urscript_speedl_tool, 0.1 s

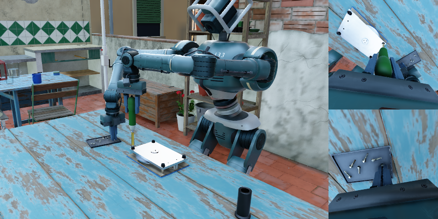R -242 551 1314, 0 100 -1, 83 0 57, 3. L -130 358 1150, 0 100 0, -94 0 34, 34. Base. Camera 567, 0 30 96, 100 -1 0

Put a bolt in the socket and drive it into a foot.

speedl(in_tool([0.000, 0.000, 0.000, 0.00, 0.00, 0.00]), a=5) # right
rq_move(255) # right
speedl(in_tool([-0.015, 0.000, 0.035, 0.00, 0.00, 0.00]), a=5) # left
rq_move(255) # left
set_base([0.000, 0.000, 0.00])
